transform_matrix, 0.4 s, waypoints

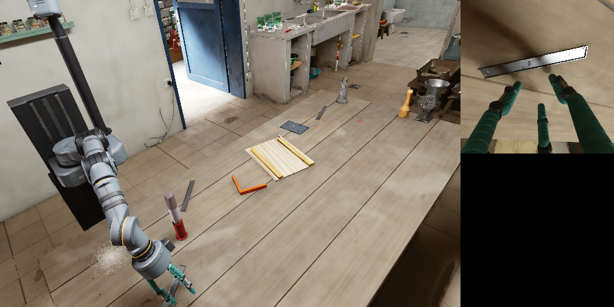R 792 23 798, 31 20 -93, -87 46 -19, 64. Base. Camera 1297 -110 1657, -64 51 -58, 67 73 -10
matrix: -0.390 -0.866 0.313 0.792 -0.864 0.462 0.199 0.023 -0.317 -0.193 -0.929 0.798; gripper: 0.064
base: 0.000 0.000 0.000

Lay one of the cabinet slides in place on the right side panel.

matrix: -0.395 -0.863 0.316 0.785 -0.862 0.467 0.196 0.018 -0.317 -0.195 -0.928 0.784
